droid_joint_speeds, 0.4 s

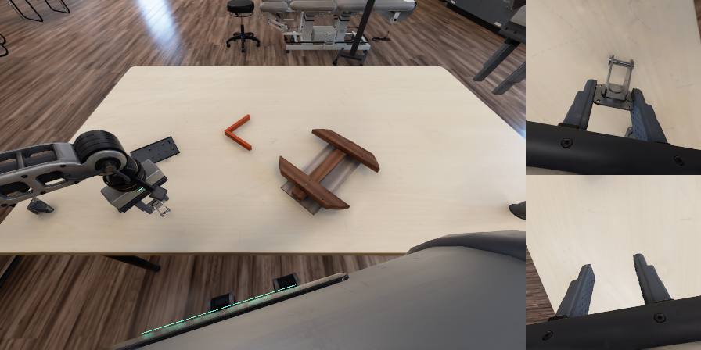R joints 106 79 -90 58 -92 107 -99, 373 -614 281, -1 8 -100, 98 -19 -2, 46. L joints 74 49 -97 111 -110 76 -80, 401 198 52, 5 2 -100, -57 82 -1, 39. Torso joints 400. Base. Head -15 55. Camera 110 -19 503, 55 -15 -82, -26 -97 0

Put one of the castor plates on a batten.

[-0.21, 0.00, 0.09, 0.55, 0.54, -0.02, 0.26, 0.58, 0.04, -0.11, 0.28, 0.13, 0.19, 0.01, 0.85, 0.74, 0.000, 0.000, 0.000, 0.000, 0.00, 0.00]
